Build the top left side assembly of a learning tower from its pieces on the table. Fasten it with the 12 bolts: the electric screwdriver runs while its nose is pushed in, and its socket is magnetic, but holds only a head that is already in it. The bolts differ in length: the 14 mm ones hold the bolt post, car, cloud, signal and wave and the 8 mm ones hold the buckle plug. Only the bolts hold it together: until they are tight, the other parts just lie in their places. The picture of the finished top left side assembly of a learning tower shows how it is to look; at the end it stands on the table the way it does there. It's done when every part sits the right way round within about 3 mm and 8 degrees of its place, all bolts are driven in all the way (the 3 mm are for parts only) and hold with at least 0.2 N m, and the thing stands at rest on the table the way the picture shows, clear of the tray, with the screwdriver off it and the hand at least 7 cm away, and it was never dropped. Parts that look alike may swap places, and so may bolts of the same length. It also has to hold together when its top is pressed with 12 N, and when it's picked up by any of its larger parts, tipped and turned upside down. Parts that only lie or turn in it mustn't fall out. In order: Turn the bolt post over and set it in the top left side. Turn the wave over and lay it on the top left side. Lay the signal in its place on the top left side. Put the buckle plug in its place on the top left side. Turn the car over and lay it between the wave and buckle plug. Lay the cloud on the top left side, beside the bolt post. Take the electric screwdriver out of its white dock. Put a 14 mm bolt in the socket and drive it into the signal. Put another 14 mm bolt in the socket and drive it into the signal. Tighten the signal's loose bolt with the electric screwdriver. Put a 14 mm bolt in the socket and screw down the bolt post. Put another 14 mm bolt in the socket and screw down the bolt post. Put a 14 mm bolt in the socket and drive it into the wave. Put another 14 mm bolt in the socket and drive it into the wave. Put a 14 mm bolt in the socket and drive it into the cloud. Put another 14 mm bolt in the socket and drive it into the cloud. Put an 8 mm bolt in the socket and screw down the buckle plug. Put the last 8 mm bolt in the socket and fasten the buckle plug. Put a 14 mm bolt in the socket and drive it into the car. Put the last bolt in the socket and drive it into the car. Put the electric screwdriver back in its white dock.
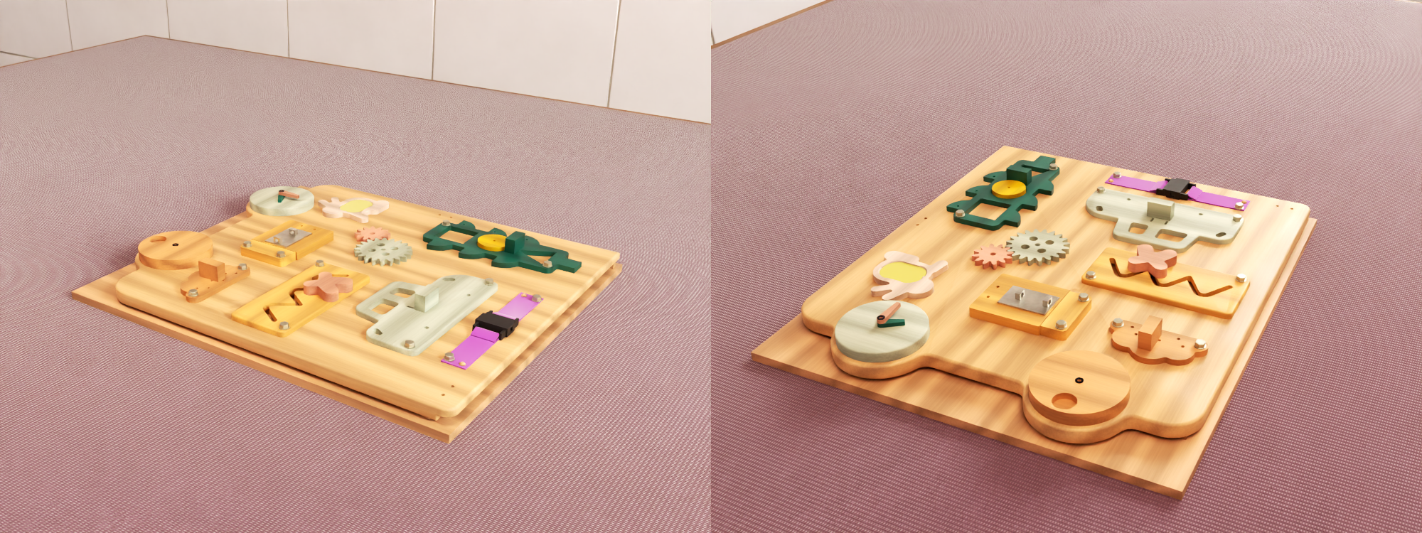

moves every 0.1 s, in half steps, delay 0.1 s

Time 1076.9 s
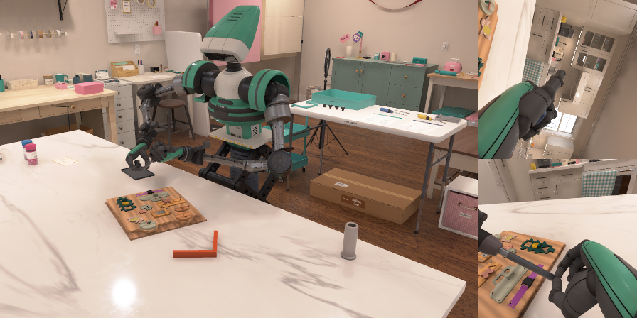C520 R403661649541571443423493436000t518539606i519552608m507545565r490542558l479541553e387607773 L420616623429430493532460586000t565404580i521461574m505462574r489469568l472460572e541645637

Rt500497500i500503500
Rt500496500i499505500m500500501r500500501l500500501
Rt500498500i499505500m500501503r500498503l500498502
Rm500499505r500497504l501498503
Rt500499500i500503500m500500504l501498503
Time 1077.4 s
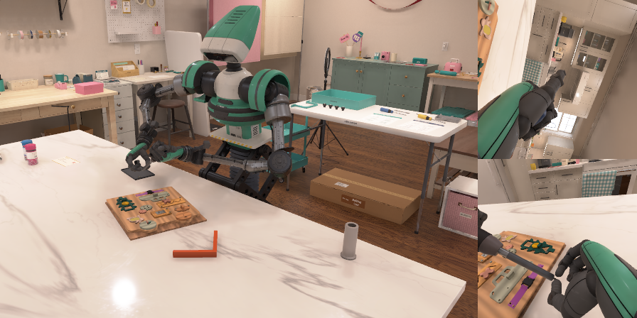C520 R403661649541571443423493436001t518535606i518557608m507545567r490541559l479540554e387607773 L420616623429430493532460586000t565404580i521461574m505462574r489469568l472460572e541645637

Rr500500502l500500502
Rm500500502r500500502l500500502
Rt500499500m500500502r500500502
Rm500499503r500500502l500500502 L502496499
L504492496
Rr500501501 L503488492496500497500
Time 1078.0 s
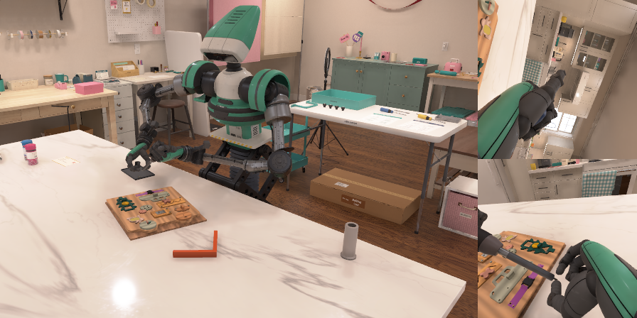C520 R403661649541571443423493436003t518534606i518560608m507544572r491539564l479538558e387607773 L420616623429429493532460586000t565404580i521461574m505462574r489469568l472460572e541645637

Rr500501501 L494480492490500489500
R497502504 L480472496482500482500
R491504513l500500501 L462470503474502475500
R483508524499500503500 L445476510469502469500e466478468
R473508531502496508500 L434482515466502463500
